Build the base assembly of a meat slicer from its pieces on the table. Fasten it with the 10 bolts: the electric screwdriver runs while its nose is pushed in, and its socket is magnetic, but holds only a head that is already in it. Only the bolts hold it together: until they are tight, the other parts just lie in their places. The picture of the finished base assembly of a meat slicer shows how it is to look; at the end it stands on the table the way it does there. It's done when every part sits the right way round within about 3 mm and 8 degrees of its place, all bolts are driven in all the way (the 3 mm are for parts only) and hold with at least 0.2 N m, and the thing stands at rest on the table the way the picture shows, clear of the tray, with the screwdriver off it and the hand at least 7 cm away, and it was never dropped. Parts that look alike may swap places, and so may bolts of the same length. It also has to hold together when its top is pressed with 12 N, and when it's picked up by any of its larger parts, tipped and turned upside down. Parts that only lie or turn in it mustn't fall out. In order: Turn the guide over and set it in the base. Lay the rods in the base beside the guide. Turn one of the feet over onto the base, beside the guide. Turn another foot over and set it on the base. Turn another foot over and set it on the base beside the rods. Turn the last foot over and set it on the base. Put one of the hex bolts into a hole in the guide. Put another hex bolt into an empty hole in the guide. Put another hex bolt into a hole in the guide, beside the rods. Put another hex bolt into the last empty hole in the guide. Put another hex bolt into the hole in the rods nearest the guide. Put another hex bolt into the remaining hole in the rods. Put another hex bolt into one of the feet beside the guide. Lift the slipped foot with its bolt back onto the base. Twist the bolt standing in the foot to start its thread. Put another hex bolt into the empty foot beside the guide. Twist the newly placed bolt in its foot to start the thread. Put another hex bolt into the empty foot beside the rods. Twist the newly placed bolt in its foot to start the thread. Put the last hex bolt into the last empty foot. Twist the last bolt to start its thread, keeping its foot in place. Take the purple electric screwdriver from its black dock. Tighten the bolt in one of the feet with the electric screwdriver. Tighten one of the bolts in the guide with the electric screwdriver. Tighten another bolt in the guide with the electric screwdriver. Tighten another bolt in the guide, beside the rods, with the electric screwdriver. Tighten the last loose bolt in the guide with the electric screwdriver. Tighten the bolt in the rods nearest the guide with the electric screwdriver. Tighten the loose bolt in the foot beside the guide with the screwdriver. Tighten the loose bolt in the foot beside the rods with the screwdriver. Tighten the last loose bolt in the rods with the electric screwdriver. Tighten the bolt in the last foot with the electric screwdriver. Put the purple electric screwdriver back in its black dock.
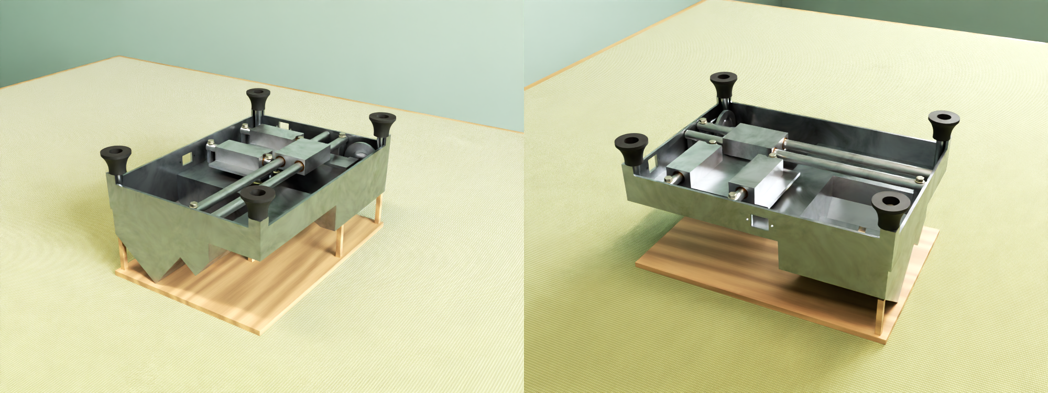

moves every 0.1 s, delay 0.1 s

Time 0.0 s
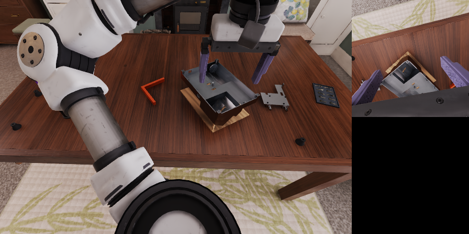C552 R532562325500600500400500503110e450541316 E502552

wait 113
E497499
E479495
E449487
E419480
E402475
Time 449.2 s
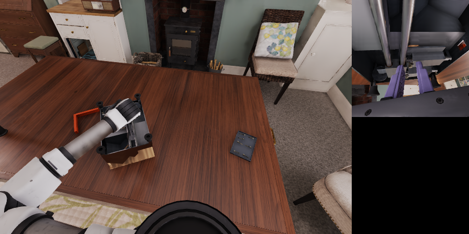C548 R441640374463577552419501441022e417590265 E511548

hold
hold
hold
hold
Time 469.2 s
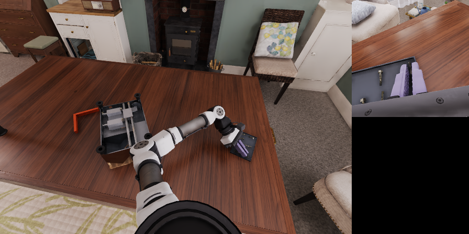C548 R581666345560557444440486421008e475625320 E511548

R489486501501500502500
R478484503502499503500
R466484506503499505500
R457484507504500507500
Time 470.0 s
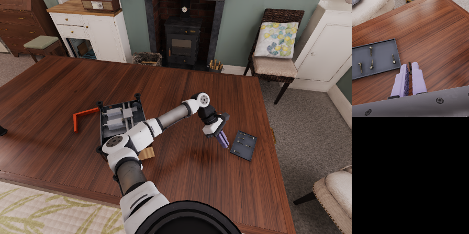C548 R551652349551572452444486419008e454612316 E511548

R450483506505500508500
R451483506505500508500
R451483507505499508500
R451483507505499508500e478481484
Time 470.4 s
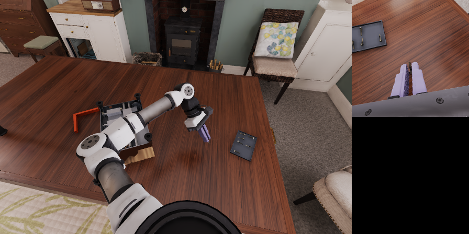C548 R530645351542581459446486417008e443603310 E511548

R450483507505500507500
R450483508505500507500
R450484509505500508500
R450487509506500508500
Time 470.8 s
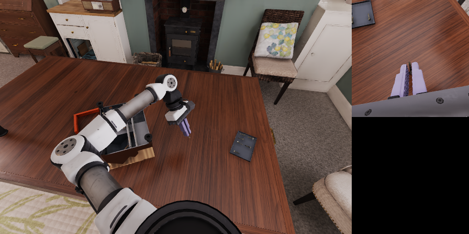C548 R509639355534588466448487415008e434595303 E511548

R448490509506500508500
R447493509506500508500
R447495508506500508500
R447497507506500508500
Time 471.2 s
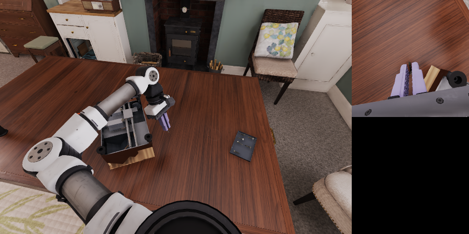C548 R486635358523594474450489414008e428588295 E511548

R447498507506500508500e487478481
R446498508506501508500e488474482
R446498508506501508500
R447498507507500508500
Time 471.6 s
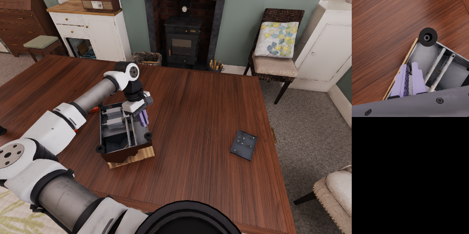C548 R461631362511598483450491414008e423577287 E511548

R448497506507500508500
R448497507506500508500
R449497509506500508500
R449498509506501508500
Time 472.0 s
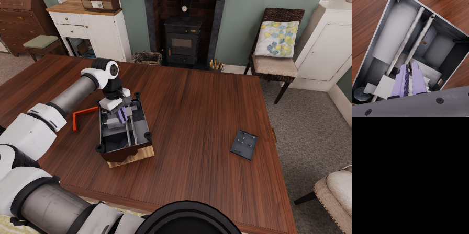C548 R441630364501600491451493413008e420573281 E511548

R450499508507501508500
R457501506506500506500
R467505505504500505500
R479507504503501504500
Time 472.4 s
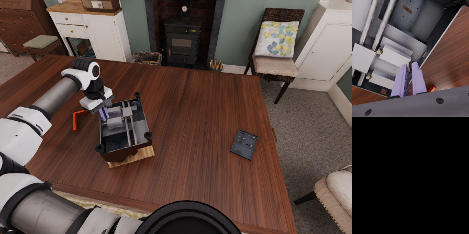C548 R422631367491600500451495413008e419572277 E511548

R491507503
R497505501
hold
hold
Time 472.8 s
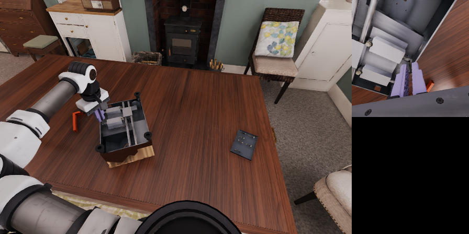C548 R420633368490600501450496413008e419573277 E511548

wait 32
R500501500
R500502500
R500504500
R500505500
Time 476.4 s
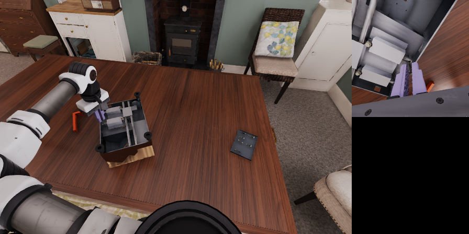C548 R420634368490600501450496413008e419574277 E511548

R500504500
R500504500
R499503500501500501500
R499502501502500503500
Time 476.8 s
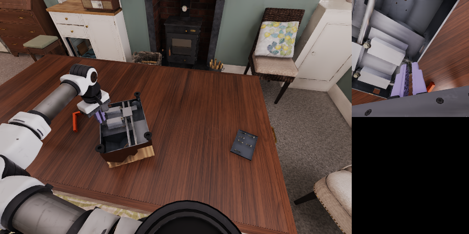C548 R420635368490599501450496413008e419574277 E511548

R499501501503500506500
R500501500505500509500
R501501500506499511500
R501501500506499511500
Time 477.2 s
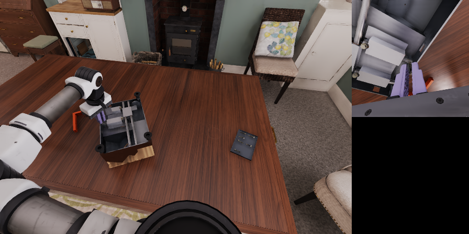C548 R420636368478597508452496413008e418573274 E511548

R501501499506500511500
R502501499507500511500
R502501499507500511500
R502501499505500509500
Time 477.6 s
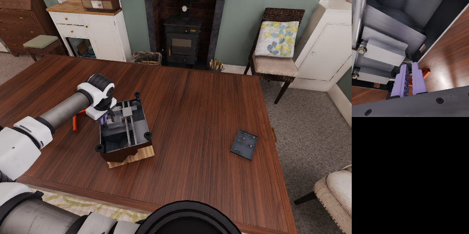C548 R421636367462591517452496412008e417571271 E511548

R502502499504500507500
R501503499502500504500
hold
R500501500
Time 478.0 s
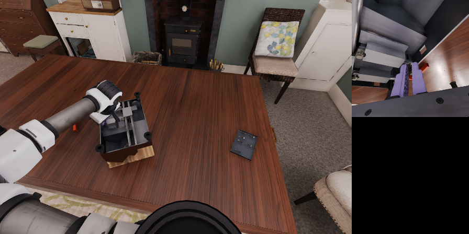C548 R421637367456588520453496412008e417570271 E511548

R501501500
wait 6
R500500500500500500514
R500500500500500500504
hold
hold
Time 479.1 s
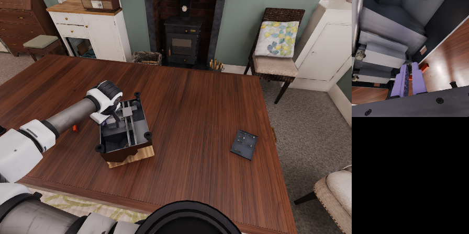C548 R421637367456587520453496412012e417570271 E511548

hold
hold
hold
hold
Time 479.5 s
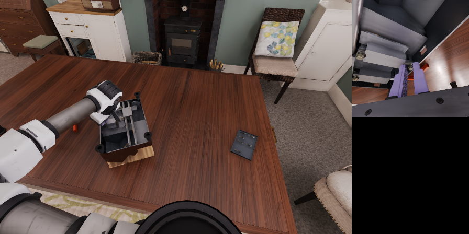C548 R421637367456587520453496412012e417570271 E511548

hold
hold
hold
hold
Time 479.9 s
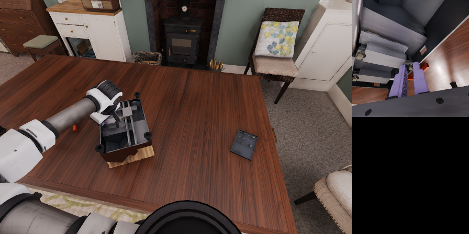C548 R421637367456587520453496412012e417570271 E511548

hold
hold
hold
hold
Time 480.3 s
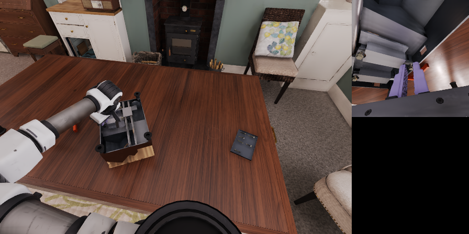C548 R421637367456587520453496412012e417570271 E511548

hold
hold
hold
hold
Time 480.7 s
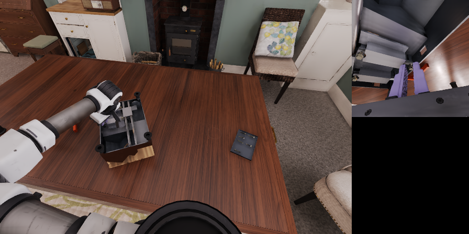C548 R421637367456587520453496412012e417570271 E511548

hold
hold
hold
hold
